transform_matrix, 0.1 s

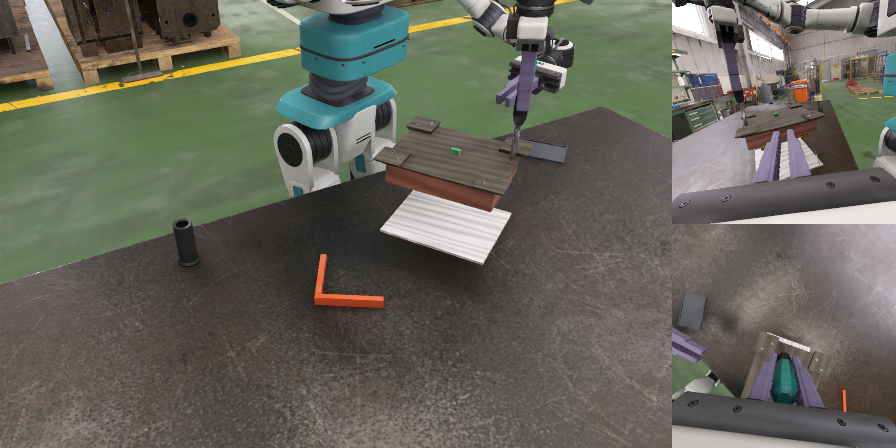R 575 -107 317, 7 3 -100, 43 -90 1, 27. L 448 70 222, -1 -99 -14, -100 1 0, 13. Base. Camera 1045 -1125 802, -56 58 -59, 72 69 0
right matrix: 0.899 0.434 0.066 0.575 0.433 -0.901 0.026 -0.107 0.071 0.006 -0.997 0.317; gripper: 0.027
left matrix: 0.000 -1.000 -0.006 0.448 -0.137 0.005 -0.991 0.070 0.991 0.001 -0.137 0.222; gripper: 0.013
base: 0.000 0.000 0.000

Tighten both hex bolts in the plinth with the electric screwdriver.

right matrix: 0.983 0.169 0.071 0.575 0.169 -0.986 0.006 -0.106 0.071 0.006 -0.997 0.316; gripper: 0.000
left matrix: 0.002 -1.000 -0.006 0.448 -0.137 0.006 -0.991 0.070 0.991 0.003 -0.137 0.223
